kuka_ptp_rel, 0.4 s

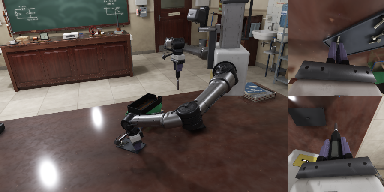R joints 99 23 -73 128 110 -100 75, 315 -39 321, 0 1 -100, 55 -83 -1, 29. L joints 67 61 -83 78 90 -82 46, 516 462 21, -15 -8 -99, 49 -87 0, 7. Torso joints 260. Base. Camera 248 1432 779, 19 -89 -41, -98 -19 -6

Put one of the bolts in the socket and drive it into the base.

R: GRIP(0.3)
L: GRIP(5.9)
